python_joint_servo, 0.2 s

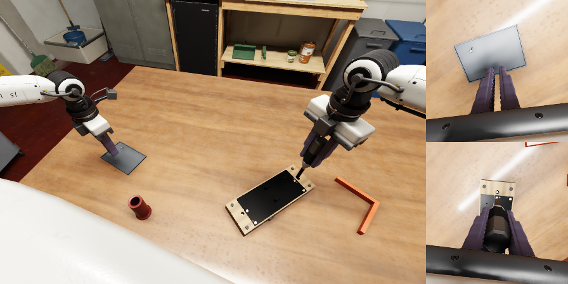R joints 90 23 -95 79 -89 84 96, 526 -104 165, 0 0 -100, -64 -77 0, 30. L joints 99 85 -123 97 -92 66 -5, 373 506 74, 2 -1 -100, -30 -96 1, 9. Torso joints 391. Base. Head 23 50. Camera 141 30 596, 59 25 -77, 39 -92 0
right.servo_j([1.567, 0.393, -1.667, 1.379, -1.557, 1.472, 1.683])
right.gripper.move(0.030)
left.servo_j([1.731, 1.483, -2.139, 1.695, -1.598, 1.149, -0.086])
left.gripper.move(0.009)
torso.move(0.391)
base.move(0.000, 0.000, 0.000)
head.move(0.397, 0.874)

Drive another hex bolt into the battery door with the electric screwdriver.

right.servo_j([1.568, 0.393, -1.666, 1.380, -1.557, 1.473, 1.684])
right.gripper.move(0.020)
left.servo_j([1.664, 1.442, -2.164, 1.631, -1.589, 1.071, -0.076])
head.move(0.396, 0.874)
